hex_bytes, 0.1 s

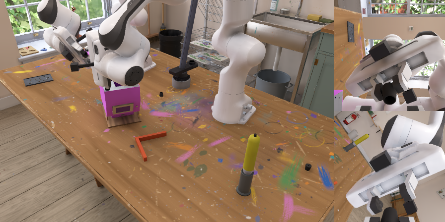R -323 404 1051, 69 0 -73, -36 -87 -34, 19. L -290 402 1016, -68 5 73, -4 -100 3, 36. Camera 735, 0 54 84, 100 0 0

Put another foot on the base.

8008007FF800800800FE87F68088488008008008C2
